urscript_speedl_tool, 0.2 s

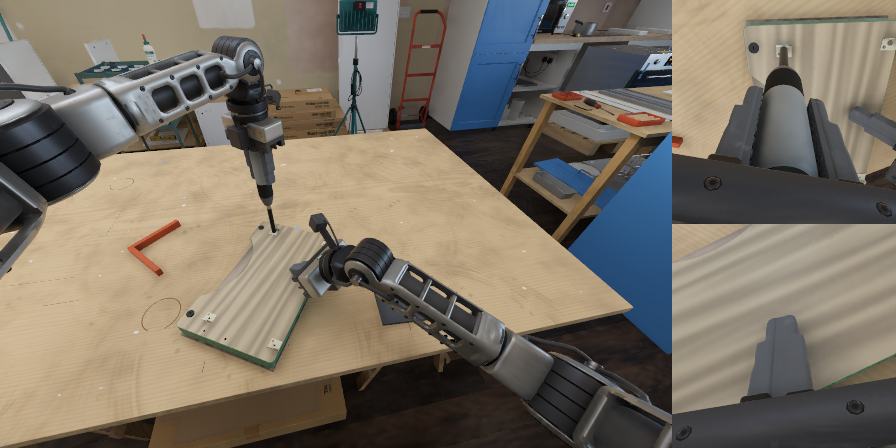R -83 441 346, -64 63 44, 56 0 83, 0. L -155 289 478, -1 100 0, 83 0 -56, 32. Base. Head 4 42. Camera 495, 0 67 74, 100 0 0

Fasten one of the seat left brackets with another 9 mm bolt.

speedl(in_tool([0.000, 0.000, 0.000, 0.00, 0.00, 0.00]), a=5) # right
rq_move(255) # right
speedl(in_tool([-0.002, -0.003, -0.091, 0.00, 0.00, 0.00]), a=5) # left
rq_move(255) # left
set_base([0.000, 0.000, 0.00])
set_head([0.00, 0.00])
